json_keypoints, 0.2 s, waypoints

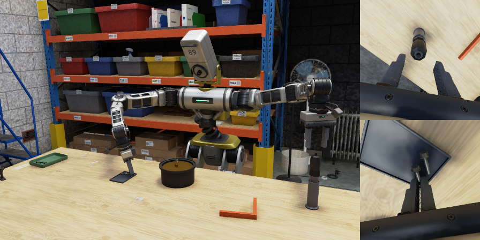R 464 -238 23, -14 15 -98, -73 -69 0, 5. L 460 573 249, 0 0 -100, 50 -86 0, 50. Base. Camera 1634 596 602, -88 -42 -23, -43 90 -3
{"right": {"points": [480.5, -256.3, 140.1, 472.5, -229.4, 22.8, 454.6, -246.3, 22.7]}, "left": {"points": [460.6, 573.0, 369.5, 478.0, 543.0, 249.4, 442.9, 603.2, 249.5]}, "base": [0.0, 0.0, 0.000]}

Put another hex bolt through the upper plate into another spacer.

{"right": {"points": [478.1, -256.5, 156.7, 468.9, -230.9, 39.4, 453.9, -244.6, 39.4]}, "left": {"points": [460.5, 573.1, 369.5, 477.9, 543.1, 249.5, 442.8, 603.2, 249.5]}}
